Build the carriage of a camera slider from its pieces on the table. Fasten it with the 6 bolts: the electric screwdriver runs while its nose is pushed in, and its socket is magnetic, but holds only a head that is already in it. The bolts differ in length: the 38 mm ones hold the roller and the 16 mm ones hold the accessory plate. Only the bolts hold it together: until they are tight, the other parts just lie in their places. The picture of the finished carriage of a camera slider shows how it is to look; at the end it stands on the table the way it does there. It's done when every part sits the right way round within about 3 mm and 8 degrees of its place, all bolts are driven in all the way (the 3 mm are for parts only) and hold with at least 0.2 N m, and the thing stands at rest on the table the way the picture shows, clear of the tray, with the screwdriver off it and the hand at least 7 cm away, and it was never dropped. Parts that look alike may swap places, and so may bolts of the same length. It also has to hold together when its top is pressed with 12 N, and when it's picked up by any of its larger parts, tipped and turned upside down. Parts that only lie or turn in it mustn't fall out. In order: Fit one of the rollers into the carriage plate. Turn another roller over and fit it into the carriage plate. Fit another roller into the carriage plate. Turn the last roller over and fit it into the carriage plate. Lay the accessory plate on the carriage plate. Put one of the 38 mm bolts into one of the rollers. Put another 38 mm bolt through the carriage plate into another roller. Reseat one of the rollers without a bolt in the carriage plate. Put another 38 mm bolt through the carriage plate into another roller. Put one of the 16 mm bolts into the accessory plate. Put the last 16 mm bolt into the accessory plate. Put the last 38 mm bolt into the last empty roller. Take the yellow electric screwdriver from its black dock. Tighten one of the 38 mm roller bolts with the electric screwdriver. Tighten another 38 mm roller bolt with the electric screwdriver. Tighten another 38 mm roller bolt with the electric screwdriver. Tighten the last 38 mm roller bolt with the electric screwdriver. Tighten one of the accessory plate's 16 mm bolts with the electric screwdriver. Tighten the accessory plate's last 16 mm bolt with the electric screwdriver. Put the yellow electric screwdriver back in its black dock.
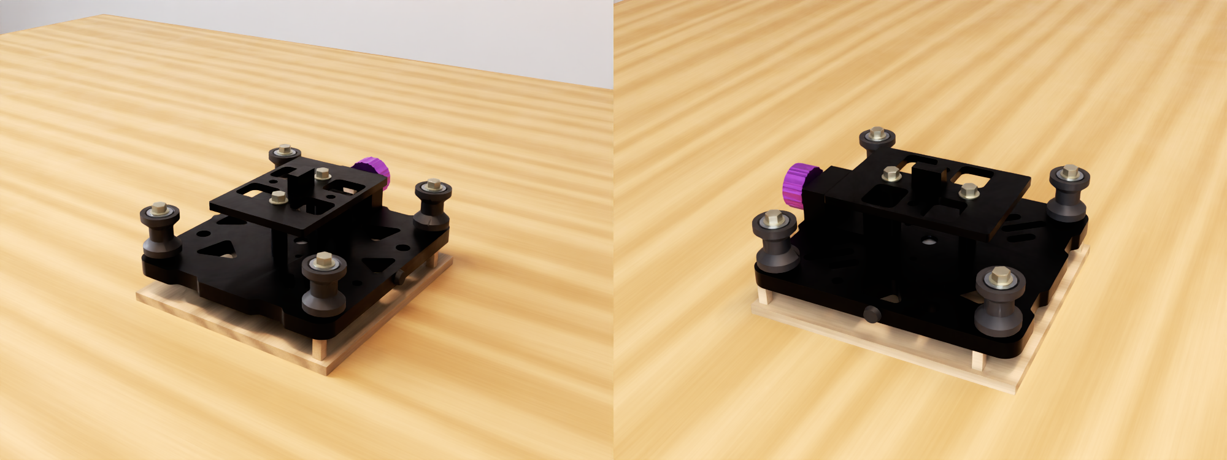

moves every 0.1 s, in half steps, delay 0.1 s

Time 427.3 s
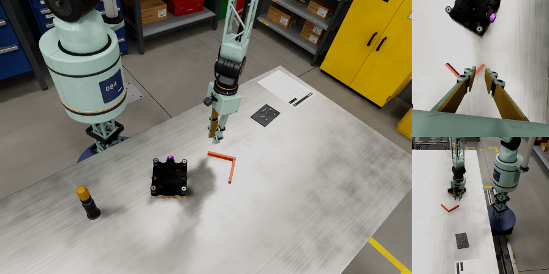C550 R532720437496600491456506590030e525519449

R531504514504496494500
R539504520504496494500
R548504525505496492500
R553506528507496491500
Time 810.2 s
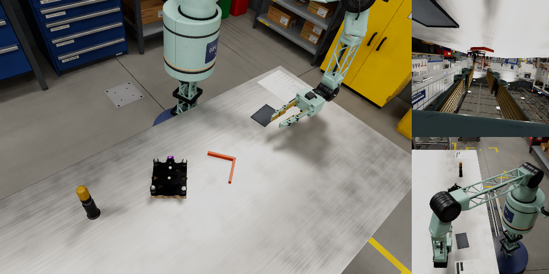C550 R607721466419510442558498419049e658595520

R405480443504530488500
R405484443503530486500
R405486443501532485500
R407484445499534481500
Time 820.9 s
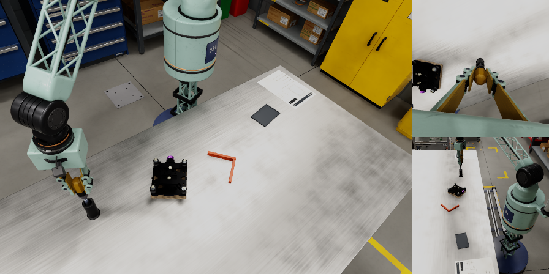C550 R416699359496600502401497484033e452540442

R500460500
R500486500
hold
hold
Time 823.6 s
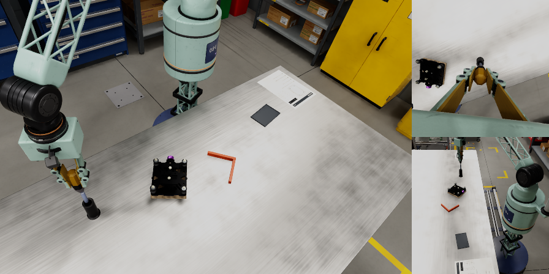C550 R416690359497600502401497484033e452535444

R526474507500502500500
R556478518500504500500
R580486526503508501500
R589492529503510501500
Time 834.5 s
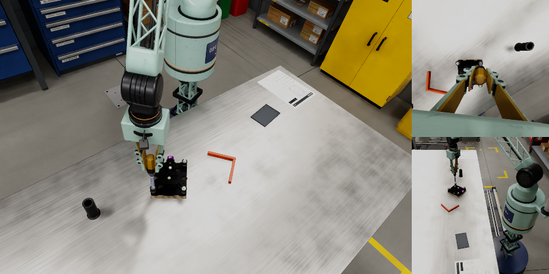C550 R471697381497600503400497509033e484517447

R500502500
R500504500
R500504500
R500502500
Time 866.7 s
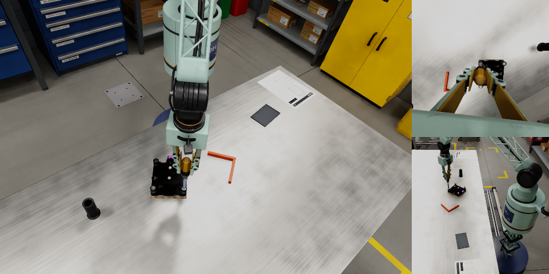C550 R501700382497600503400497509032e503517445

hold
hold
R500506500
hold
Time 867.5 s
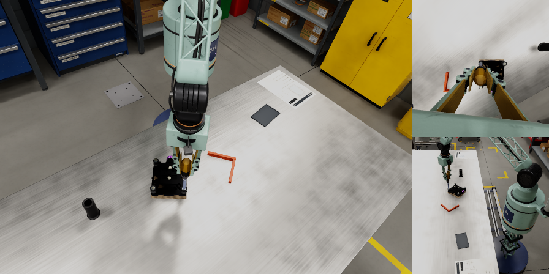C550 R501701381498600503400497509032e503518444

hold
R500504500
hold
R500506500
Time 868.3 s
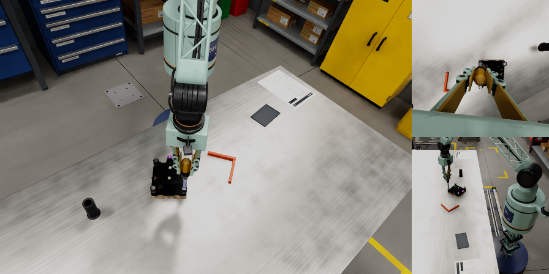C550 R501701382498600503400498509032e503518444

hold
hold
R500506500
hold
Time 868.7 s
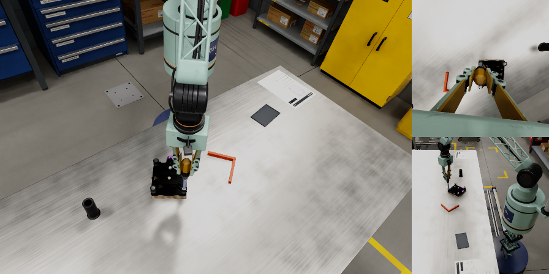C550 R501701382498600503400497509032e503518444

hold
R500506500
R500506500
hold
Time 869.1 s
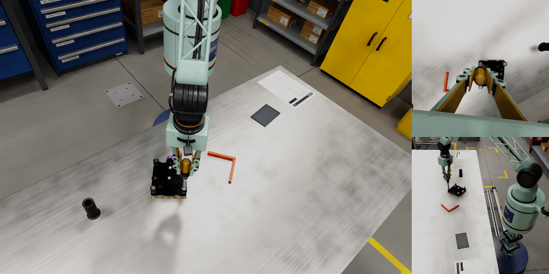C550 R501701382498600503400497509032e503518444

hold
R500506500
hold
R500506500
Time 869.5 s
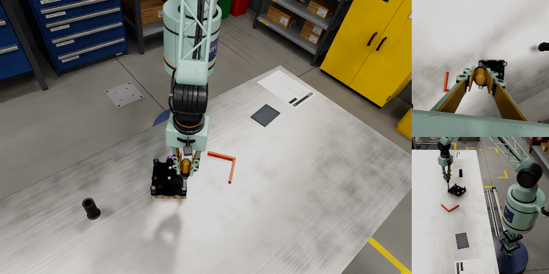C550 R501702382498600503400497509032e503518444

hold
hold
hold
hold
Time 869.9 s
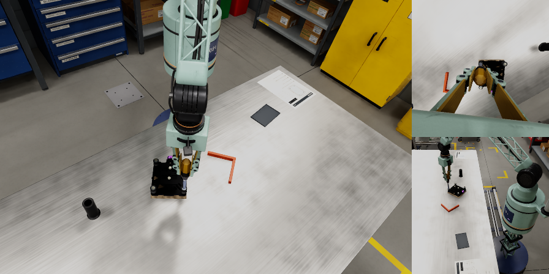C550 R501702382498600503400497509032e503518444

hold
R500506500
hold
hold
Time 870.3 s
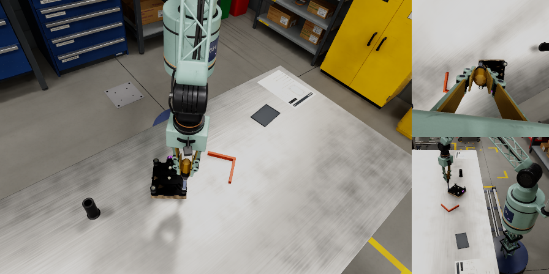C550 R501702382498600503400497509032e503519444

hold
hold
hold
hold
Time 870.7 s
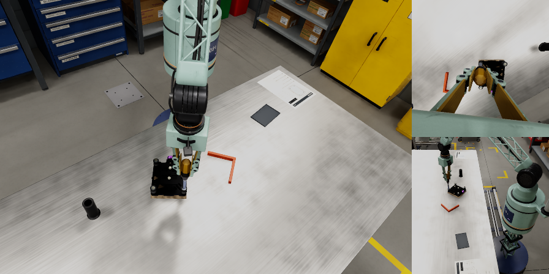C550 R501702382498600503400497509032e503519444

hold
hold
hold
hold
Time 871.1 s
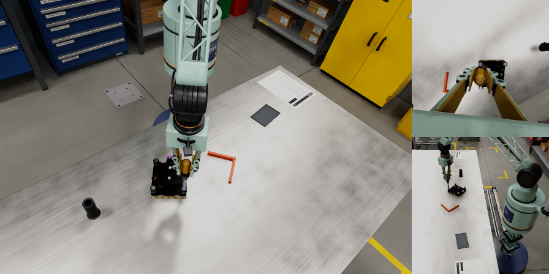C550 R501702382498600503400497509032e503519444

R500506500
hold
R500506500
hold
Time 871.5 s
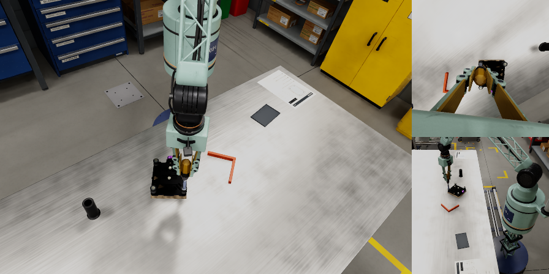C550 R501702382498600503400497509032e503519444

hold
hold
hold
hold
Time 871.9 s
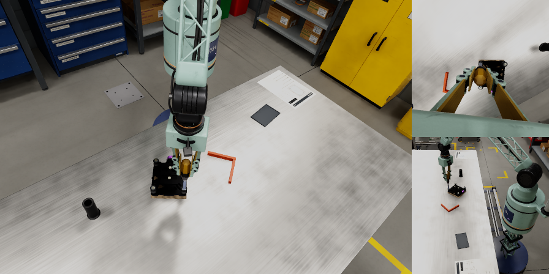C550 R501702382498600503400497509033e503519444

hold
hold
hold
hold
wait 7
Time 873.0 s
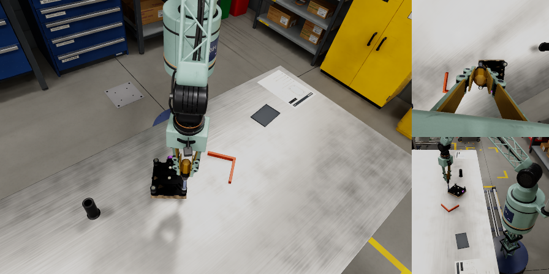C550 R501702382497600503400497509033e503519444

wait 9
R500500500
R500492500
R500480500
R501472502
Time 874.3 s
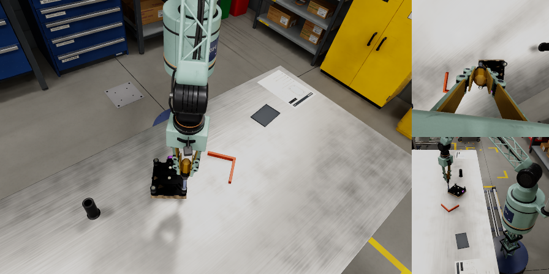C550 R501702382497600503400497509033e503518444

R500464517
R499470537
R496476559498500501500
R497478573
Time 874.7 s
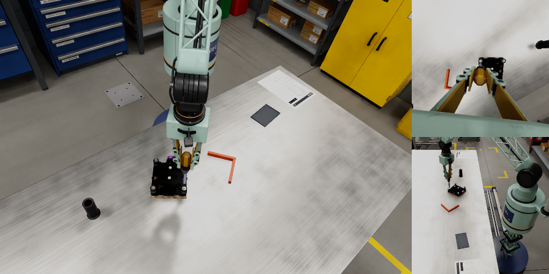C550 R501696386497600502400497509033e503513448

R498484582
R502490587
R499496585
R498498582506500500500
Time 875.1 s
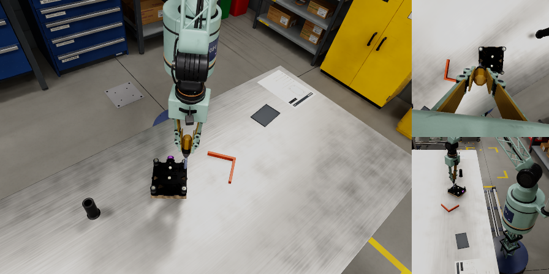C550 R501693403497600500400497510033e503504455

R495506557
R497516531506500500500
R499516509
hold
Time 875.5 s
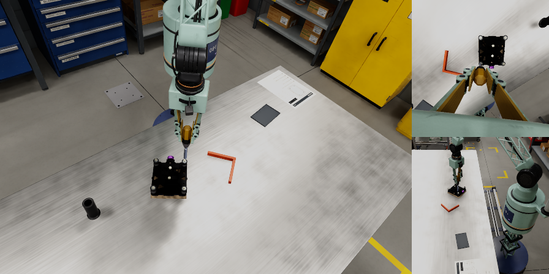C550 R500695414498600503400497509033e502501458

hold
hold
hold
hold
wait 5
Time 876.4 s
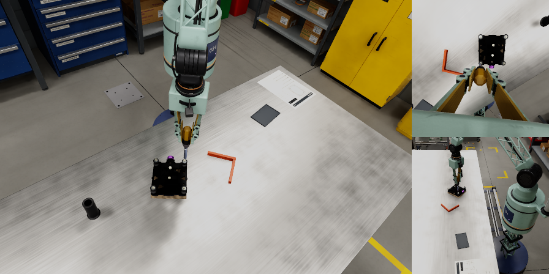C550 R500696414497600503400497509033e502502457

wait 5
R501500502
R499504503
R499504503
R500502500
R500500500
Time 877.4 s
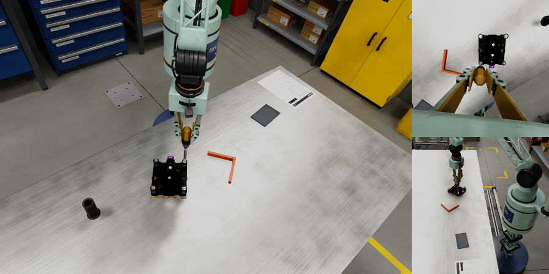C550 R500697414497600503400497509033e502503456

R500502500
R500504500
hold
R500502500
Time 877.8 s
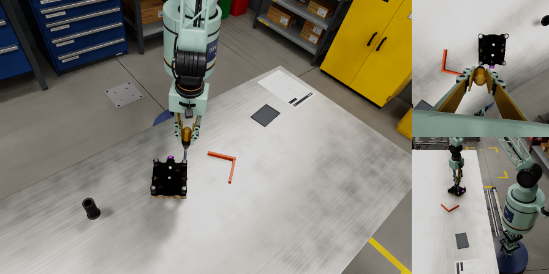C550 R500697414497600503400497509033e502503456

R500502500
R500504500
hold
R501502502
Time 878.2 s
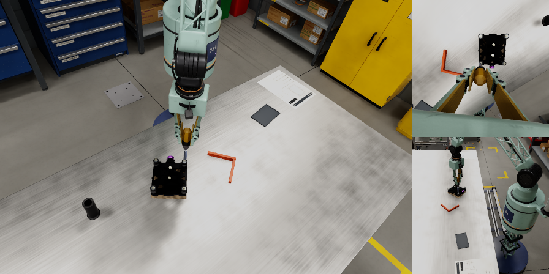C550 R500698414497600503400497509033e502504455

R501502502
R500504500
R500504500
hold
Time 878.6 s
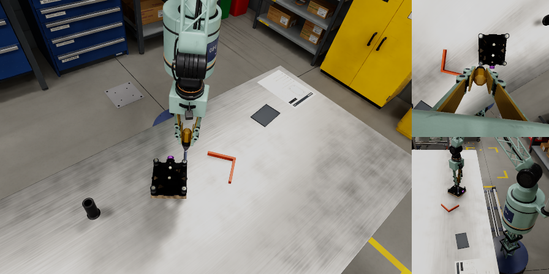C550 R500699414497600503400497509033e502505455

R500504500
hold
R500506500
hold
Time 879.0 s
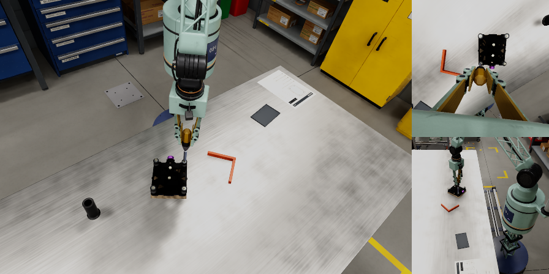C550 R500699414497600503400497509033e502505454

hold
R501506502
hold
R500506500
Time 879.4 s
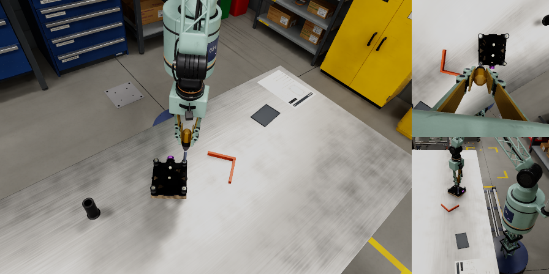C550 R500700414497600503400497509033e503505454

R500506500
hold
hold
R498506501
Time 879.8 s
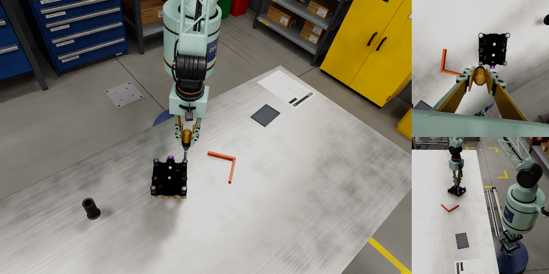C550 R501700414497600504400497509033e502505454

R500504500
hold
R499506498
R500506500498500501500
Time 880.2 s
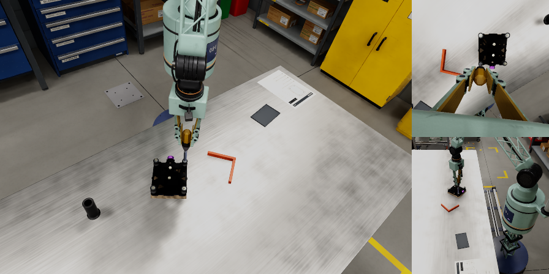C550 R500700414498600504400497509033e502506454

hold
hold
R499506498
hold
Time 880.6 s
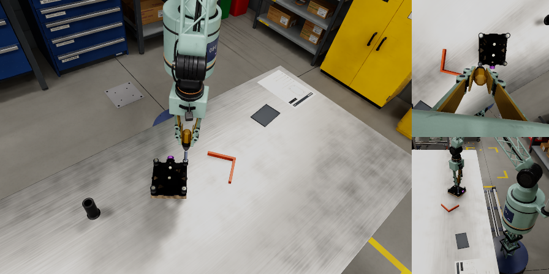C550 R501700414498600504400497509033e502506454

hold
hold
hold
R499506503
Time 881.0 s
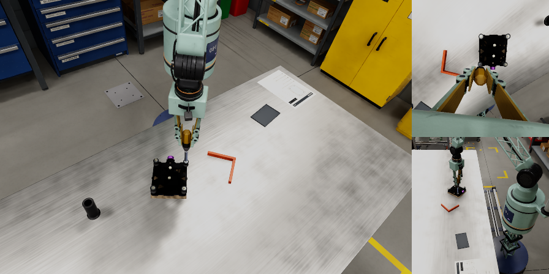C550 R501701414498600502400498509033e502506454

hold
hold
hold
hold
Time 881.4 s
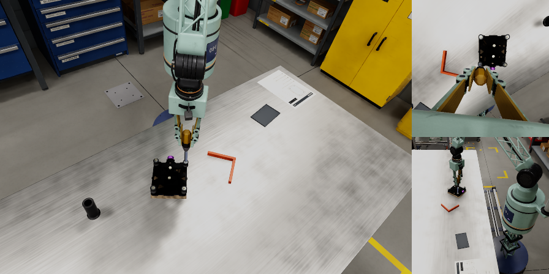C550 R500701414498600501400498509033e502505454

hold
hold
hold
hold
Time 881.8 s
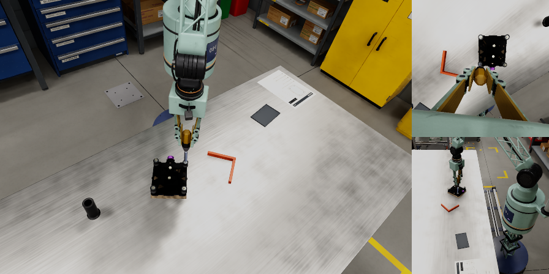C550 R500701414498600501400498509033e502505454

hold
R501508504
hold
hold
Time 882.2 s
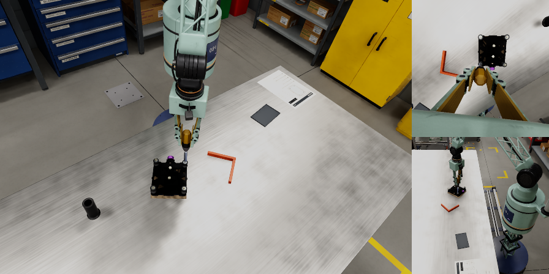C550 R501701414497600501400497509033e502505454

R500508504
hold
hold
hold
